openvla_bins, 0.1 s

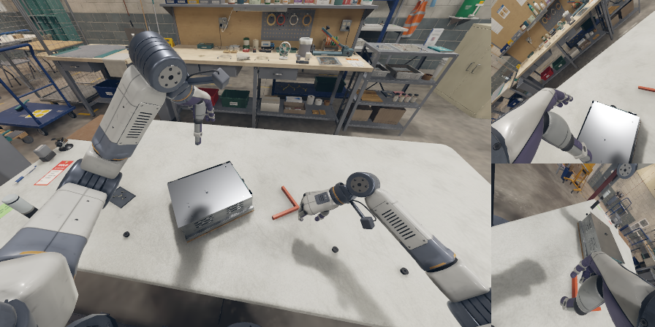R 223 196 641, -1 65 76, -100 0 -1, 27, tips 15 14 125, 16 71 126, 7 43 74, -10 41 66, -21 39 59. L -117 -101 514, 0 72 70, -15 69 -71, 96, tips 15 12 123, 21 -106 124, 4 -106 125, -13 -107 122, -28 -104 102. Base. Camera 1465, 0 -72 -70

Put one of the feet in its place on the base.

141 139 127 133 135 134 47 128 131 128 128 128 128 128 128 128 128 128 128 128 128 128 128 128 128 128 128 128 255 128 128 128 128 128 128 128 128 128 128 128 128 128 128 128 128 128 128
